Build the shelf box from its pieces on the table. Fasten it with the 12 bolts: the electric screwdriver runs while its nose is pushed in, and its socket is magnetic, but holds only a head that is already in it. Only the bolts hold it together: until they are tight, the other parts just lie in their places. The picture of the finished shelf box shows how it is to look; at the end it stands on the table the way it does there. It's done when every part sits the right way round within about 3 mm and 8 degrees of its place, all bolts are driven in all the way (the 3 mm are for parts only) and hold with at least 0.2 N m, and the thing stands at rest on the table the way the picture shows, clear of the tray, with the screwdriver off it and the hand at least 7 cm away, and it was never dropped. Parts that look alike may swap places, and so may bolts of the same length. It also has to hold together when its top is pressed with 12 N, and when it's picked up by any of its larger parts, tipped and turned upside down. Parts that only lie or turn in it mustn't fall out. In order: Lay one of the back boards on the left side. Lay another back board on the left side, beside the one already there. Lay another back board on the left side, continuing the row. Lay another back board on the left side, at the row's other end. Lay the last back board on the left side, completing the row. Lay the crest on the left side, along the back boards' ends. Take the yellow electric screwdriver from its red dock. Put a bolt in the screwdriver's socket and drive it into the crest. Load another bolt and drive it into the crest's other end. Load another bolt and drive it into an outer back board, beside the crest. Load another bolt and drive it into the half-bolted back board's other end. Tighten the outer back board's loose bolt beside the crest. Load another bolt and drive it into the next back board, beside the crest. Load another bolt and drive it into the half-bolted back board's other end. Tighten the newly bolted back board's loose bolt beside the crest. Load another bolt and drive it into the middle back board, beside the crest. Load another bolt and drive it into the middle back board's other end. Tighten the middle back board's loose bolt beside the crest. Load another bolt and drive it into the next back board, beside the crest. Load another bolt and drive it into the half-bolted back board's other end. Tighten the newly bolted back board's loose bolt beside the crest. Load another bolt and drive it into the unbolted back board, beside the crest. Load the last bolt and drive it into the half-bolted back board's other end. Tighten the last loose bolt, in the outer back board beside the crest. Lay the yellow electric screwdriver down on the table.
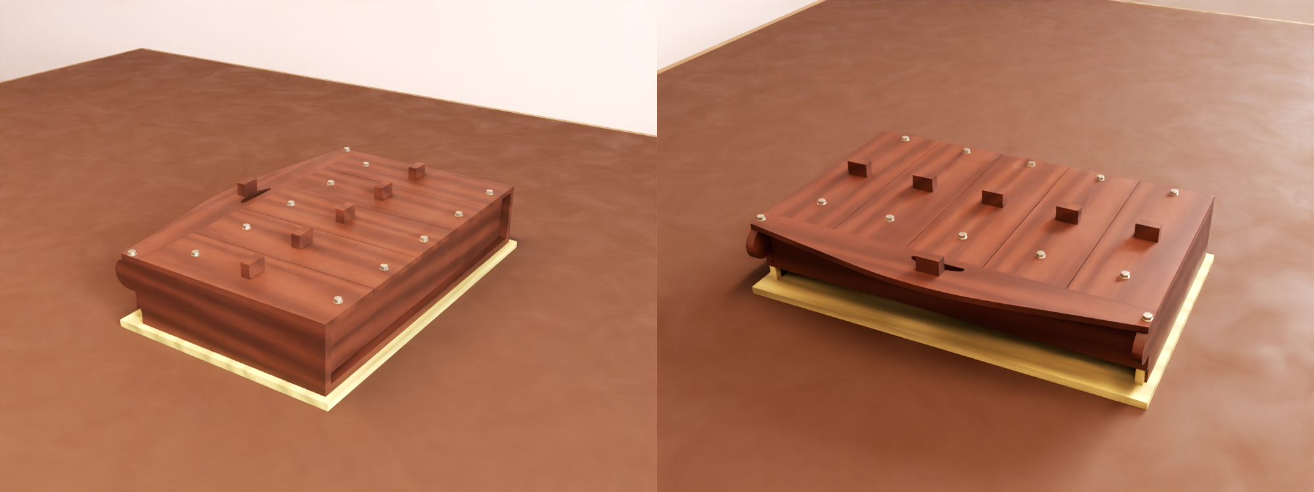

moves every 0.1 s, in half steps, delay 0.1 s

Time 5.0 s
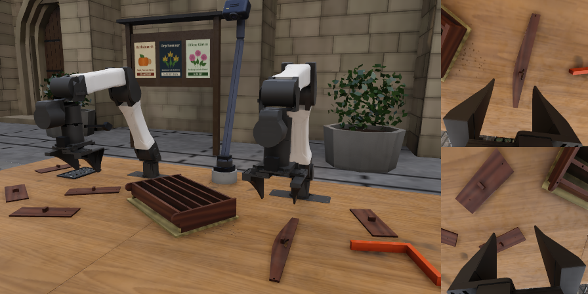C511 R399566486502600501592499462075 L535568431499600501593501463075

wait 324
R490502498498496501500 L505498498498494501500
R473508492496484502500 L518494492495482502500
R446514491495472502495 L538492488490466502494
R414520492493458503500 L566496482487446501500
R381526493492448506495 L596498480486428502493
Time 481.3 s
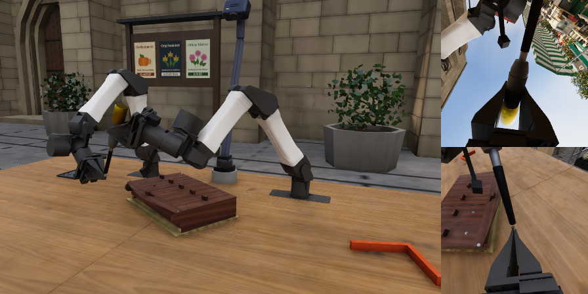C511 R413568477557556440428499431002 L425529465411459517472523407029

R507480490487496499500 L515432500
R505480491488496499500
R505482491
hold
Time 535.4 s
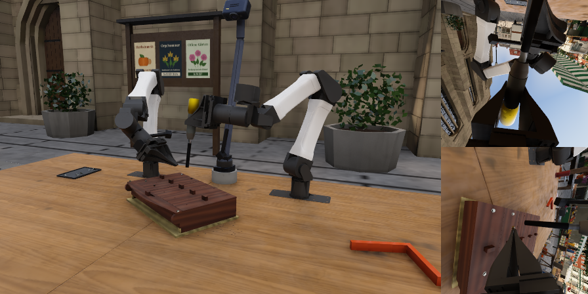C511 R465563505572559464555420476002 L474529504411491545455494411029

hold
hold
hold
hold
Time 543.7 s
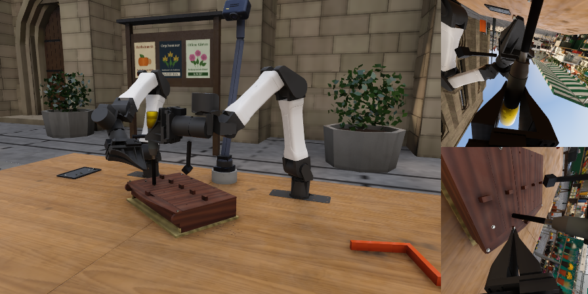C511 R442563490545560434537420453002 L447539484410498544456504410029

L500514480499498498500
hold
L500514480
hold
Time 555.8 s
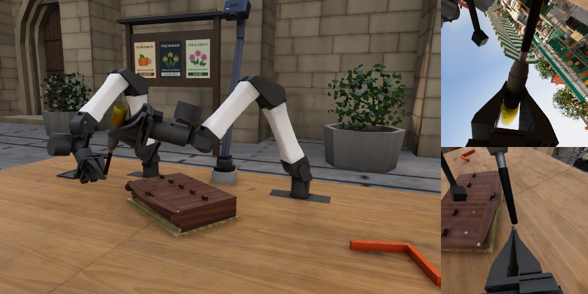C511 R413568478556556440428498431002 L424531463407471476512539409029

hold
R493492494499502494500
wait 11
R497490493496500495500 L504416505
R504484489491496500500 L510414502492500527500
R507482486486494502500 L513412501492500526500
R507480486484494503500
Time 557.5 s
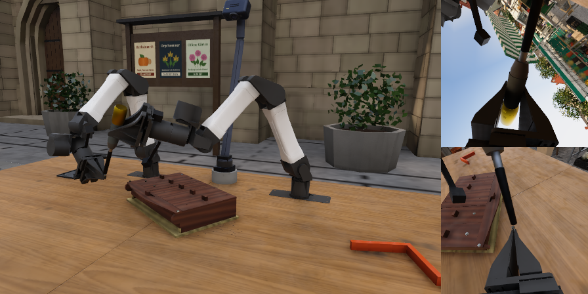C511 R413568478557556440427500431002 L424530463408470476511539409029

R503480486
R503482488
hold
hold
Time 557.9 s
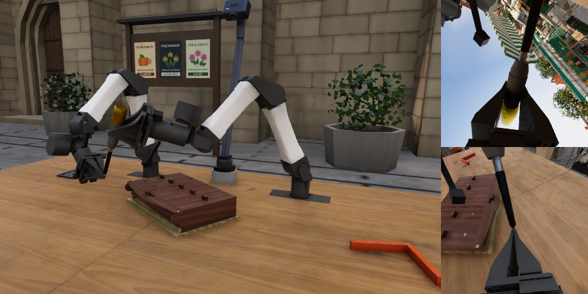C511 R413567477557554438428497431002 L425530462408470476511539409029

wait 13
R503486497493498499500
R501486497494498496500 L513412505
R501484497
R503482497 L511416506
R505478496491498495500 L508428508494502520500
R505474496489496494500 L507442510494502516500
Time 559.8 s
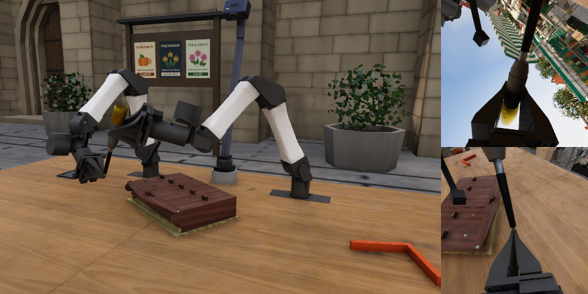C511 R413566477557554438428497431002 L425530462408470476511539409029

R506468493487496495500 L503458512497504512500
R507464490484496494500 L501468513497504508500
R510464487483494496500 L501470513
R509464485482494499500
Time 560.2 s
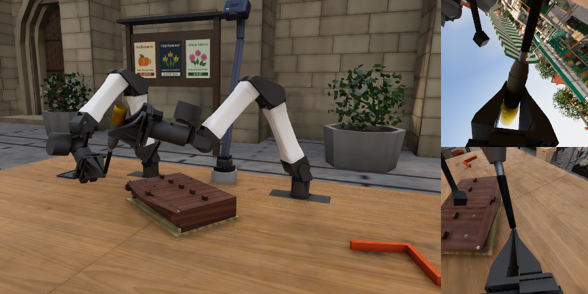C511 R414565476558552438428497430002 L424530463407470476511539409029

R506468484481494502500
R506468484
R506468484
R506468484481494502500
hold
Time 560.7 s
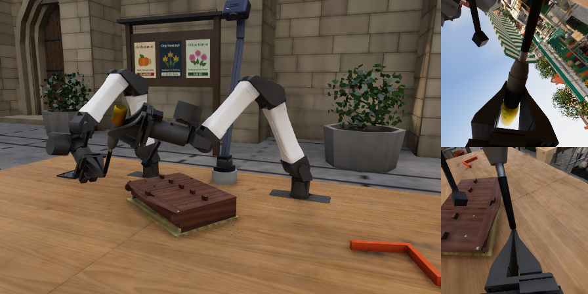C511 R414565476558552437429495430002 L424530463408470476511540409029

R507468486
hold
L501470513
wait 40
R508470488484494498514
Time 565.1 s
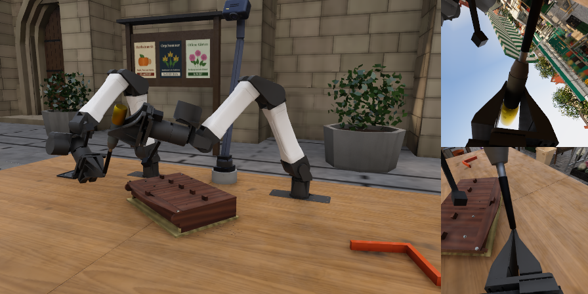C511 R414565476558552437429494430002 L424530463408470476511539409029

R508470488484494498510
hold
hold
hold
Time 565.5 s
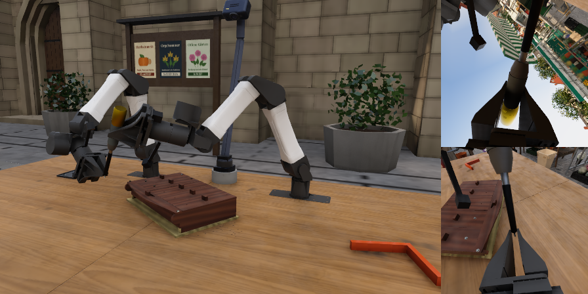C511 R415564475559550437430493429012 L424531463407472476512540409029

hold
R500478491
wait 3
R499482492492498501500 L507440512494504516500
R495486493495500504500 L518400507492504526500
R492496497497500503500 L527378506488504527500
R490508502500500504500 L532370508482508523500
R487518510498500510500 L542376516472516517500
R483524516496498521500 L558388527462528508500
R472530532494496536505 L578404538449540498500
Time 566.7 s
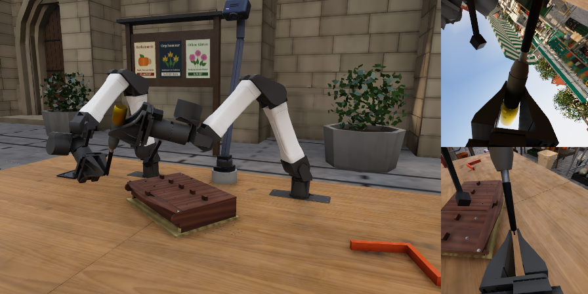C511 R415564476559549436430492429012 L426529462407472478511537408029

R464534553490494552500 L602428549439552490500
R457534576486488574504 L623452557430560485500
R450530600485480594500 L638472566427566484500
R439526614484474608500 L641482567433564488500
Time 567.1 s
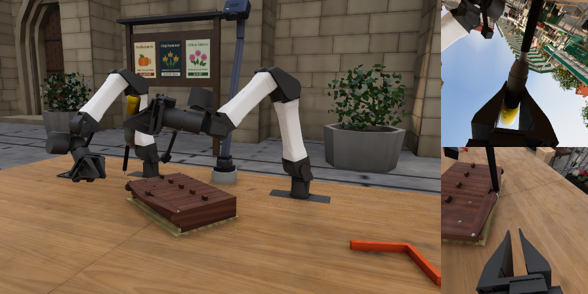C511 R409568481549557434434476429018 L437525465402479501495517402029

R430530618489468614500 L633488564444558492500
R422540615500464609503 L608492551456546495500
R414550603511458600500 L576500534471534498500
R407556596520452591500 L547514517481522497500
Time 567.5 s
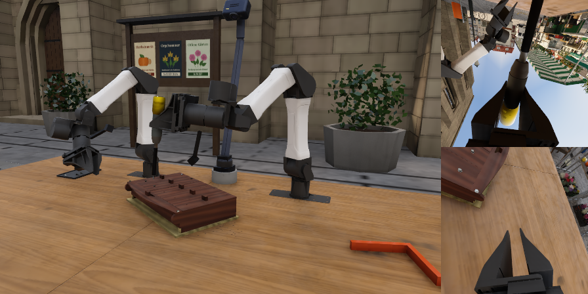C511 R397569495523569431460443429021 L454527470404490527473499404029

R397556593528446584500 L523530503491512495500
R386548594532442582500 L509532496496506495500
R384550603537438575500 L501524493497502499500
R389550616543434568500
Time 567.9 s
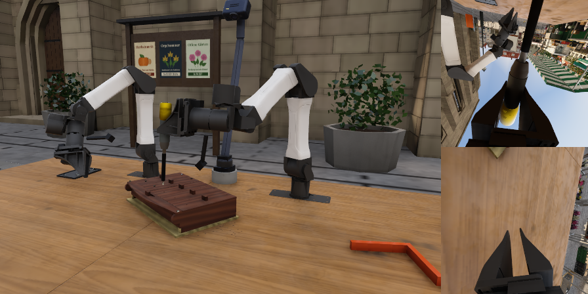C511 R383575505506580441497441419021 L457532472406495533467499406029

R392546626547430562500
R392540633551426556500 L500500491
R393532639553424551500
R398526641554424544500
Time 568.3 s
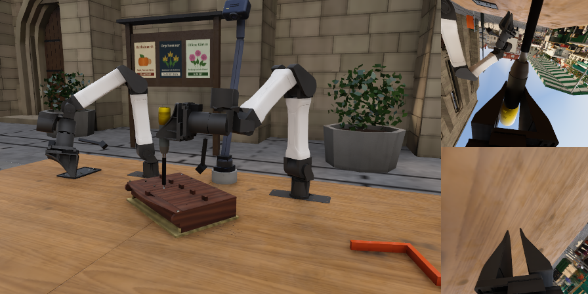C511 R368580520495590456533460414021 L457535471406497533467501406029

R403520643555424535500
R409512647556422528500
R411506650557420521500
R415502649557422514500
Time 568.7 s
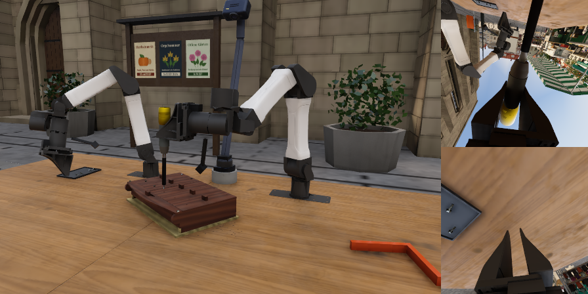C511 R354583537488596475562487423021 L457535471406497533467501406029

R423500643553428507500
R437506626546438501500
R456512600537454495500
R475520572526468489500
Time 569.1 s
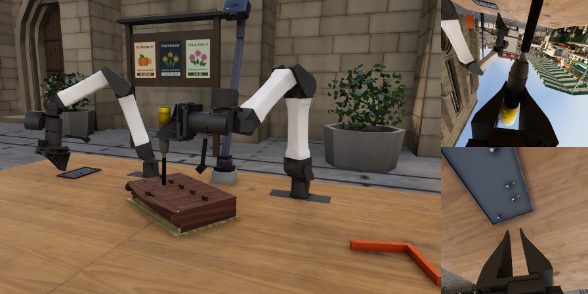C511 R342583555486599492581507442021 L457535471406497533467501406029

R490526546518480486500
R497526528511488486500
R501524517508494488500
hold
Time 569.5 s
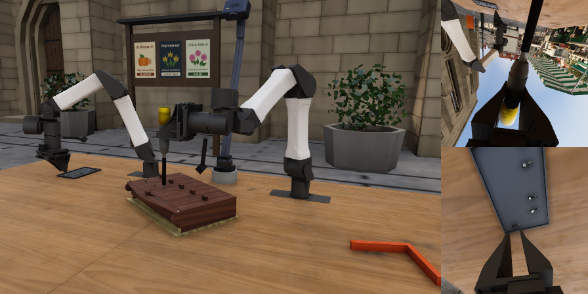C511 R341586561491600499587507450021 L457535471406497533467501406029

hold
R495504509
hold
hold
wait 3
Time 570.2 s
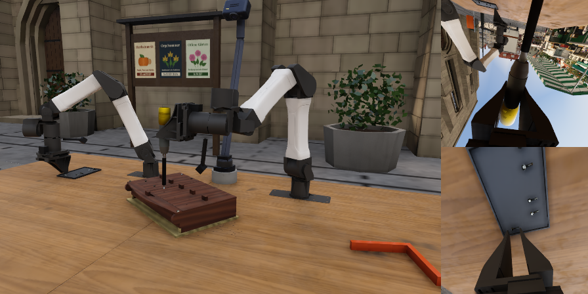C511 R341588562493600499587506451021 L457535471406497533467501406029

hold
hold
hold
hold
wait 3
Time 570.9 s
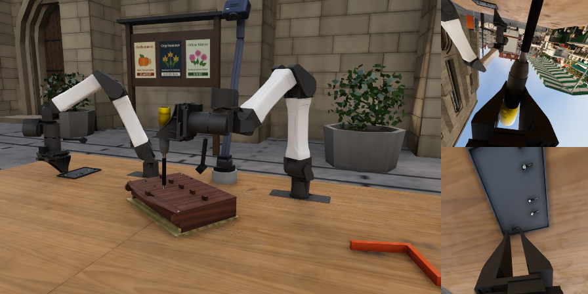C511 R341588562493600499587506451021 L457535471406497533467501406029

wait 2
R496506506 L499480494
R501514506500500496500 L498460496489500514500
R502520505501502493500 L497448499488500516500
R504524505 L497446499
R504524505500502491500 L497446499
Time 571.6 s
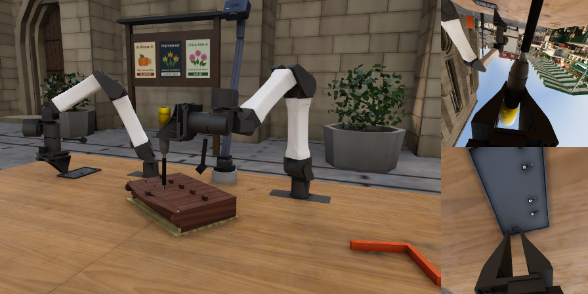C511 R341588562493600499587506451021 L457535471406497533467501406029

R504522505
R502518505
R502518505
R502518505500502496500
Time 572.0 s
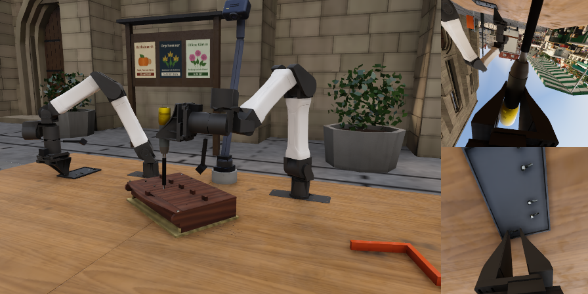C511 R342590562496600500587504451021 L457535471406497533466501406029

hold
hold
hold
R502514504500502496500
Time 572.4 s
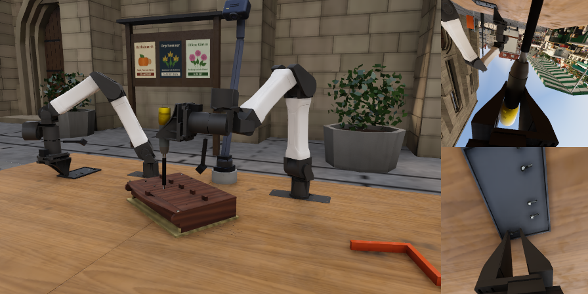C511 R342590562496600500587503450021 L457535471406497533466501406029

hold
hold
hold
hold
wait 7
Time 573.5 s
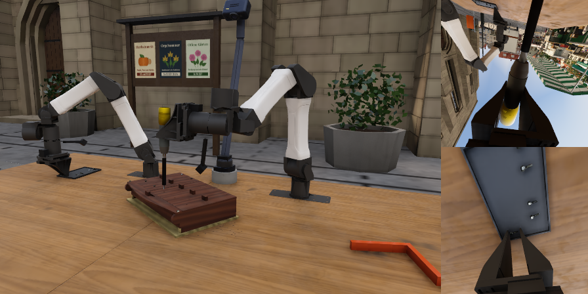C511 R342590562496600500587503450021 L457535471406497533466501406029

R502512504500502496497
hold
R503512503500502496497
hold
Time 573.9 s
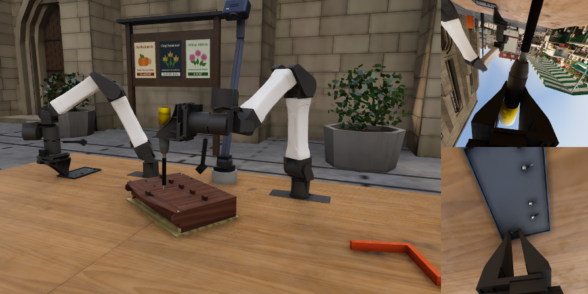C511 R342590562496600500587503450015 L457535471406497533466501406029

R503512503500502496497
hold
R503512503500502496497
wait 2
R501500502500502500500
R498482501498506505500
R496468500498516510500
R496460500496532511500
R499462503495554509500
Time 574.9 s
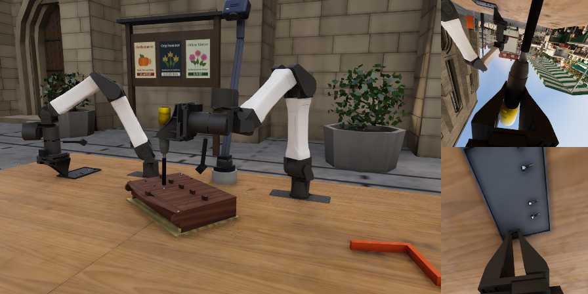C511 R342590562496600500586504449014 L457535471406497533466501406029

R502474505494580507500
R501484508495600502500
R501492508494614501500
R499496507493614499500
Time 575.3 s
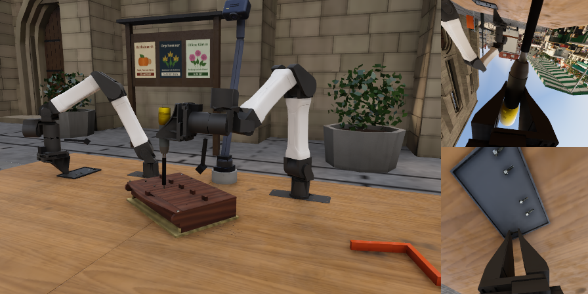C511 R342588563493600500567504426014 L457535471406497533466501406029

R498504505492606497500
R500512504493588494500
R501516502494564492500
R498514501497542493500
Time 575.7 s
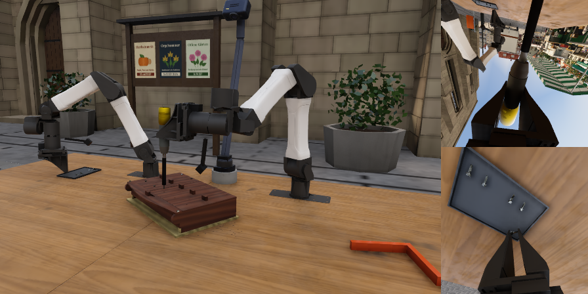C511 R342588564492600500529502404014 L457535471406497533466501406029

R497512499498524495500
R497510499498512495500
hold
hold
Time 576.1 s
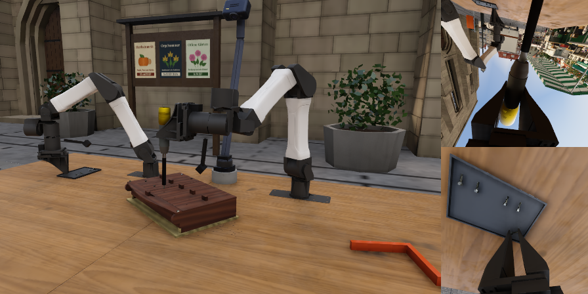C511 R342589564494600500518501402014 L457535471406497533466501406029

hold
hold
hold
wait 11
R499506503
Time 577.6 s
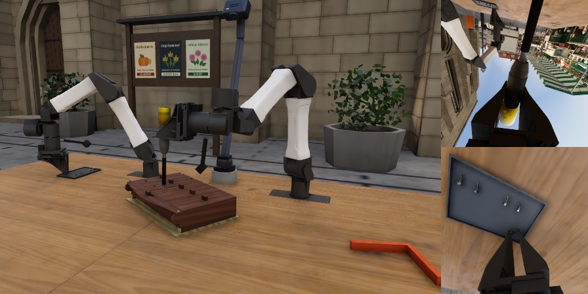C511 R342589564494600500518501402014 L457535471406497533466501406029

R501510502499504494500
R501512502
R503514501
R502512499499504494500
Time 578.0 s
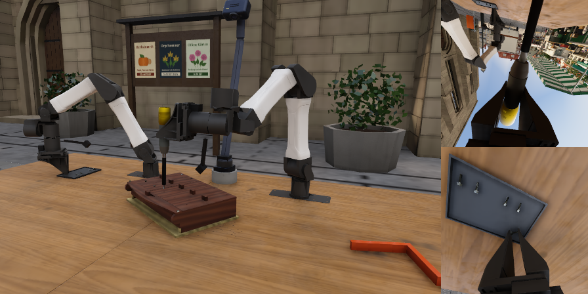C511 R342590564495600500518501402014 L457535471406497533466501406029

R500510500498504495507
R500508500
hold
R500506500498504496500
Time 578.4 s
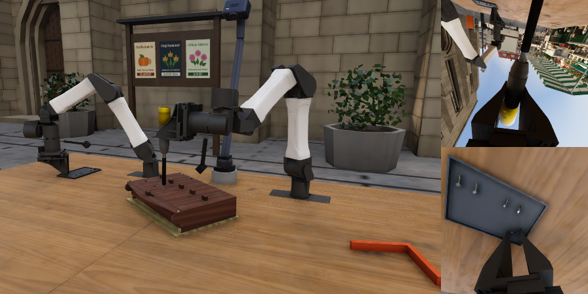C511 R342590564496600500518501402021 L457534471406497533466501406029

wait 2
R498498501499502498500
R492482501498502505500
R489468500498496510500
R490466502499480513500
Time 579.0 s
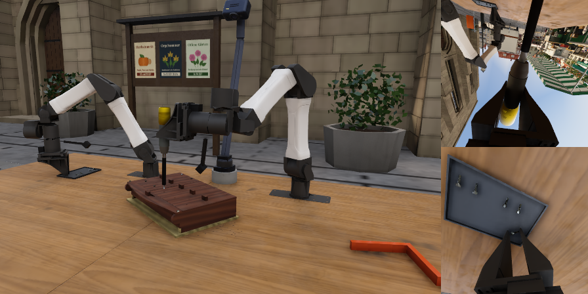C511 R342590564496600500518501402021 L457534471406497533466501406029

R493466503502458514503
R492464508505430515500
R496470511506406513497
R497480508508384509500
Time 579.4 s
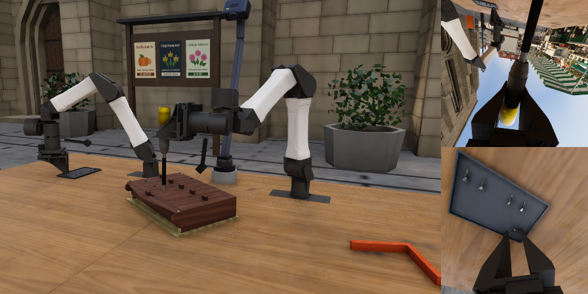C511 R341588565493600500528502404024 L457534471406497533466501406029

R494486507510370509497
R492488501512360508500
R488486497512358508497
R483486492510356509500
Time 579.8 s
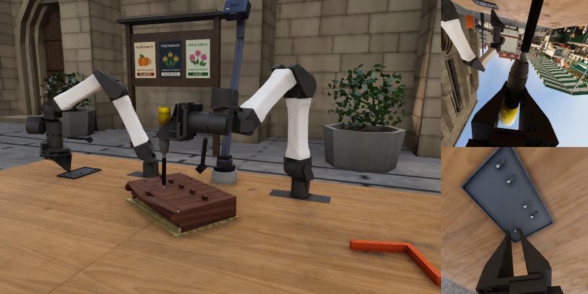C511 R343587566492600500570506429018 L457534471406497533466501406029

R479486487510360509496
R481490482510368509500
R486492478508382508500
R490496476507406506500
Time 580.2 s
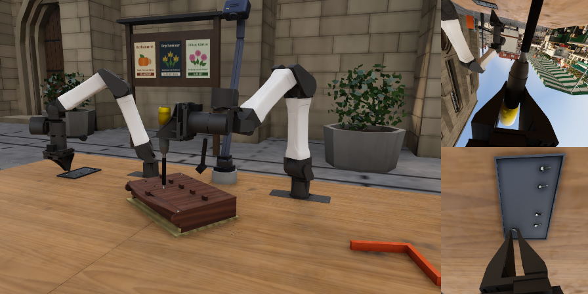C511 R342586565492600499598508480011 L457534471406497533466501406029

R493500479503432503500
R498512486502458499500
R502520490500478496500
R503520492
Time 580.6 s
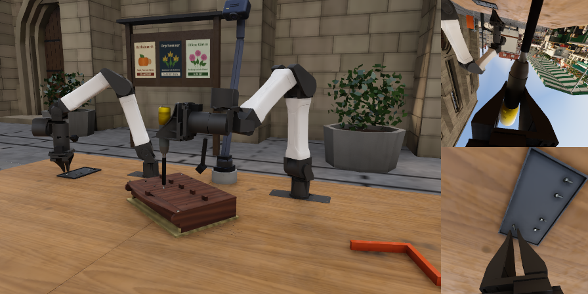C511 R342587563493600499599507516011 L457534471406497533466501406029

hold
hold
hold
hold
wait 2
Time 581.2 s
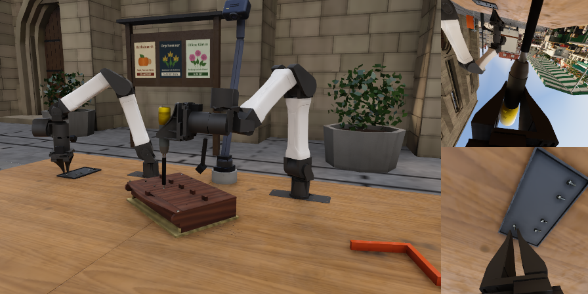C511 R342587563493600499598507518011 L457534471406497533466501406029

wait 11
R499518492499496498500
R494518492499498498500
R494520492501498497500
R494524492
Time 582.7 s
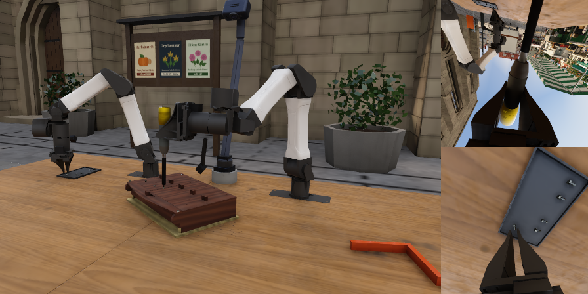C511 R342587563493600499598507519011 L457534471406497533466501406029

R496522491500498496500
R495520493
R496518495501498497500
R496518495501498497500
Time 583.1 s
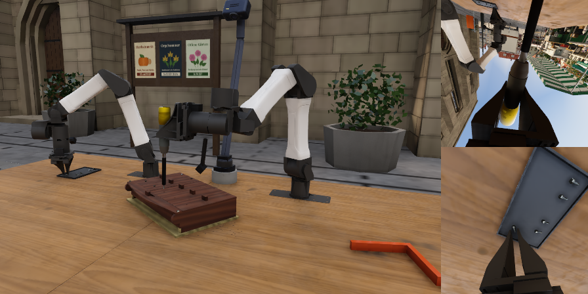C511 R342589563495600500598505519011 L457534471406497533466501406029

hold
hold
hold
hold
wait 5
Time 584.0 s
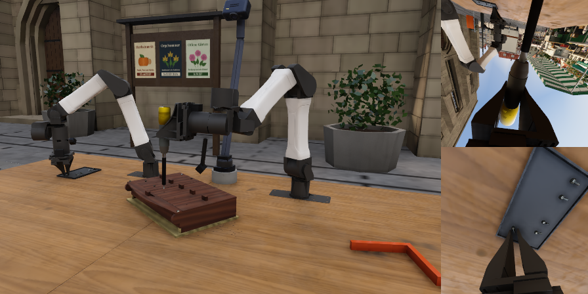C511 R343590563496600500598504519011 L457534471406497533466501406029

hold
hold
hold
hold
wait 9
